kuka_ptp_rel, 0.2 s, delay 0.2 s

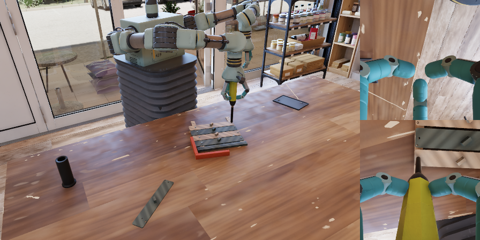R joints 103 5 -106 80 -104 94 13, 517 31 134, 0 -1 -100, -86 -51 0, 25, tips 0 -23 132, 18 9 131, -16 10 131. L joints 113 64 -106 129 -113 106 -122, 368 296 173, 0 -1 -100, -88 -47 0, 15, tips 0 15 132, 13 -8 133, -14 -8 133. Torso joints 285. Base. Camera 1198 -836 654, -67 56 -49, 66 75 -5

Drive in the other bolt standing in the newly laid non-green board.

R: PTP_REL {A1 -0.67, A2 -0.15, A3 -0.26, A4 -0.50, A5 -0.23, A6 -0.45, A7 -0.09}
R: GRIP(9.9)
R: SET_index({index_x -2.7, index_y 2.0, index_z -1.2})
R: SET_middle({middle_x 1.2, middle_y 2.3, middle_z -0.2})
L: PTP_REL {A1 -0.07, A2 -0.09, A3 -0.04, A4 -0.24, A5 0.02, A6 -0.04, A7 -0.14}
